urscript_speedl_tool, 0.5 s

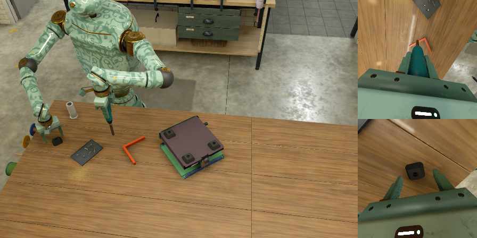R -711 1342 1132, 0 100 0, -84 0 -54, 76. L -350 1054 1028, 0 100 0, 14 0 99, 32. Base. Camera 1385, -2 73 68, 100 3 0

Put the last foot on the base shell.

speedl(in_tool([-0.002, -0.012, 0.041, 0.00, 0.02, -0.02]), a=5) # right
rq_move(98) # right
speedl(in_tool([0.000, 0.000, 0.000, 0.00, 0.00, 0.00]), a=5) # left
rq_move(205) # left
set_base([0.000, 0.000, 0.000])
